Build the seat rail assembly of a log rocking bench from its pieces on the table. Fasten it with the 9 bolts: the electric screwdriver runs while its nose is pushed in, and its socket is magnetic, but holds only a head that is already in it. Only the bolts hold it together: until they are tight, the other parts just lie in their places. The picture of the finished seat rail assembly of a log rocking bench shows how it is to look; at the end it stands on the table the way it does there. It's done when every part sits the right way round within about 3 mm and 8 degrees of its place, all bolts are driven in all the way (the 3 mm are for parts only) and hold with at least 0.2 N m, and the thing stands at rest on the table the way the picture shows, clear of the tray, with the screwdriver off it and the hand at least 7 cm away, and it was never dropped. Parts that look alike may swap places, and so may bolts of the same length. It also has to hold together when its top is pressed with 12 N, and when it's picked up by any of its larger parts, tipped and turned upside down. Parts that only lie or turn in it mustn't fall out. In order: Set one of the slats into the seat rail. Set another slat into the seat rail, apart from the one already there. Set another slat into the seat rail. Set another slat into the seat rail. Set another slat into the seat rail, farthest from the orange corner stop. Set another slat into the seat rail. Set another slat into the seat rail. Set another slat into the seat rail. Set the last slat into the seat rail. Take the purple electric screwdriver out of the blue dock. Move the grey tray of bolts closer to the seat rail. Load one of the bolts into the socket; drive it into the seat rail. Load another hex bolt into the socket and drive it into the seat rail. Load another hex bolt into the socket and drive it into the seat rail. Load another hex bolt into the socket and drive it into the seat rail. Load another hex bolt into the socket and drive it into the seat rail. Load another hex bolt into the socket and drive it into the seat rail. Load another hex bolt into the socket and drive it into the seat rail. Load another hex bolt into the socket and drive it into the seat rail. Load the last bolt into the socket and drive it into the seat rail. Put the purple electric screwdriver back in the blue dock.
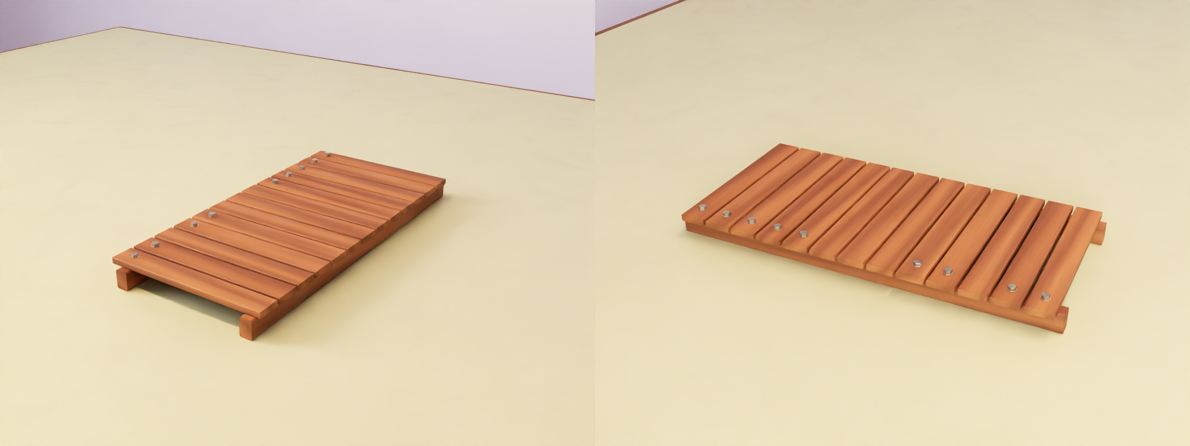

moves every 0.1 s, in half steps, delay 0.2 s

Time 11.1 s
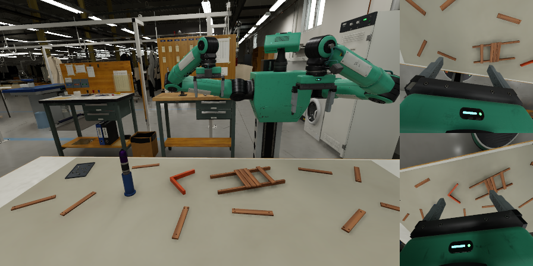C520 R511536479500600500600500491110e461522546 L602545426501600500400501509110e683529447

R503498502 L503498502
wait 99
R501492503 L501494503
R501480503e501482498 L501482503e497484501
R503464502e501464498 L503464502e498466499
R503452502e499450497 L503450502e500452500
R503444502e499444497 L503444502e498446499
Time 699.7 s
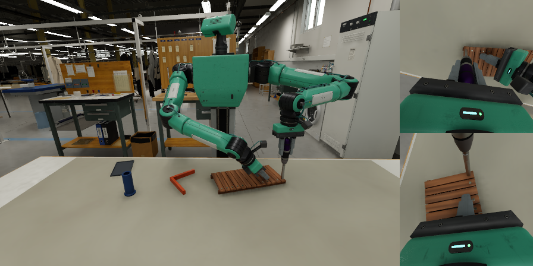C520 R571621436566574511517500401000e462559484 L587592434500600500400500492029e667532482

hold
hold
L499508502
hold
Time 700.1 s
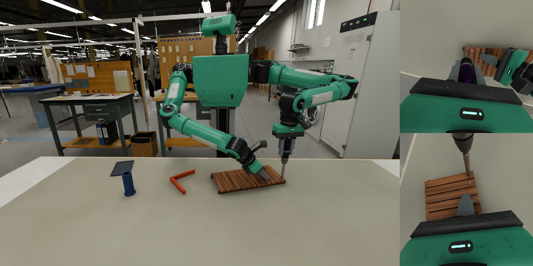C520 R571621436566574511517500401000e462559484 L587592434500600500400500492029e666532482

hold
hold
hold
hold
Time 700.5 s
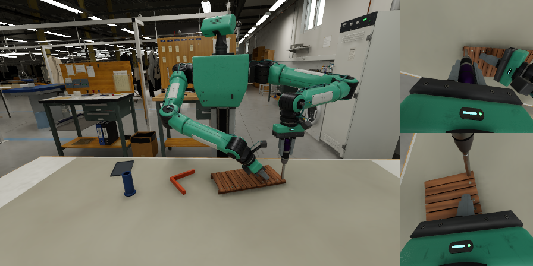C520 R571621436566574511517500401000e462559484 L587592434500600500400500492029e666532482

hold
Le477638533
hold
L503508502
L505502503
L501494503
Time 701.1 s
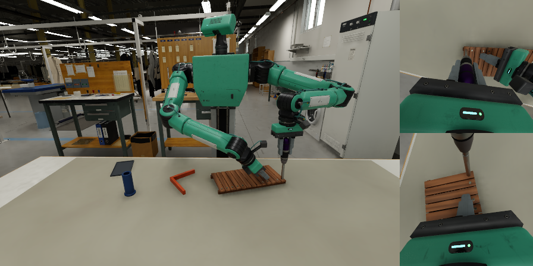C520 R571621436566574511517500401000e462559484 L587592434502600500400502492029e663548486

L499492502
L499490502
L499484502
L499472502
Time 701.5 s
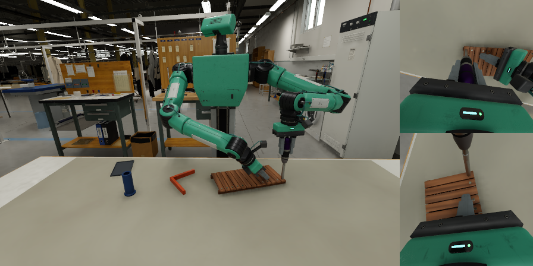C520 R571621436566574511517500401000e462559484 L587591434500600500400500492029e664548486

L499464502
L499470502
hold
L499496502
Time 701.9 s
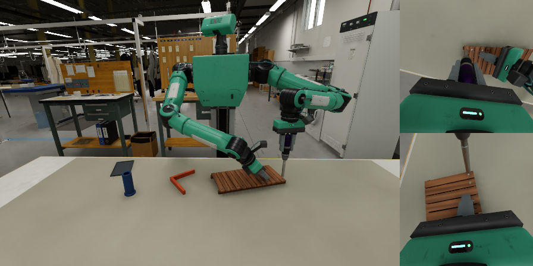C520 R571621436566574511517500401000e462559484 L587587434500600499400500492029e664547485

hold
hold
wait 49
R500504504 L499492502
R500494504 L499484502
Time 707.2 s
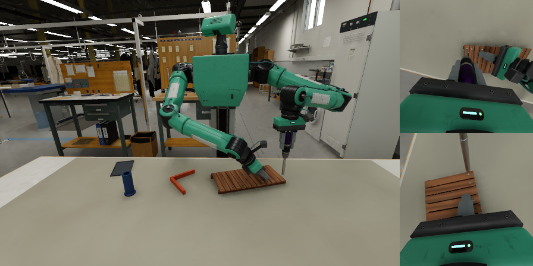C520 R571621436566574511517500401000e462559484 L587585434500600500400500492029e664546485

R496478502 L499476502
R490458501 L499470502
R476440504499498502500 L498466503
R458430507498498503500 L498462503
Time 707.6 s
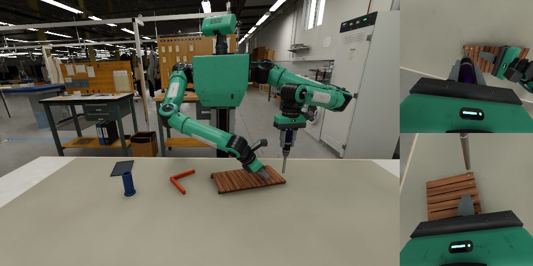C520 R571619436566574511517500401000e462558484 L588583434500600500400500492029e664546484

R438430513499496506540 L498458503e499480490
R417440519499496509540 L498456503e503468488
R403450527499494509540e414454506 L498454503
R396460532498494511535 L498452503e502468489
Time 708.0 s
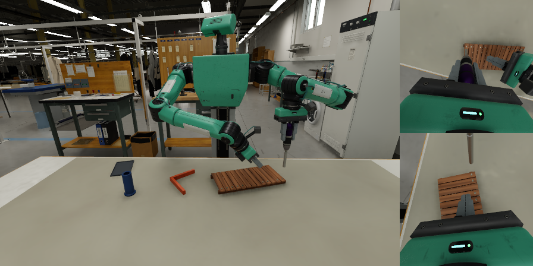C520 R558604438562577512519500402021e447547482 L587574434500600500400500492029e664541482

R394464531497494512500 L499452502e502460489
R396466532497494512500 L500456500
R396468532499494513500 L499464502e499478490
R392466530498496515500 L499466502
